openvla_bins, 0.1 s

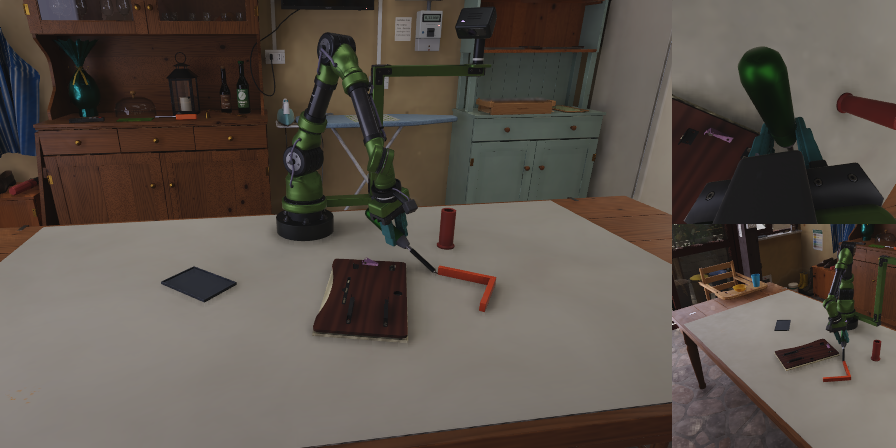R 152 29 1135, 24 78 57, 73 -53 43, 33. Camera 507, 0 -93 -36

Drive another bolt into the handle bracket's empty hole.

128 128 128 128 128 128 0
